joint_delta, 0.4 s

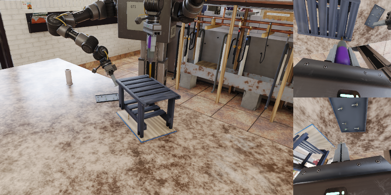R joints 77 34 -118 127 -28 -29 33, 363 -75 96, 10 54 -83, -77 -49 -41, 2. L joints 124 26 -108 124 -70 22 -37, 435 163 360, 3 -2 -100, -71 -71 0, 33. Torso joints 781. Base. Camera 1478 517 624, -85 -30 -44, -35 94 3

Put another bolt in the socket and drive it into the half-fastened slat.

R440576525508641555021498 L493503498501504491498467 B500500500
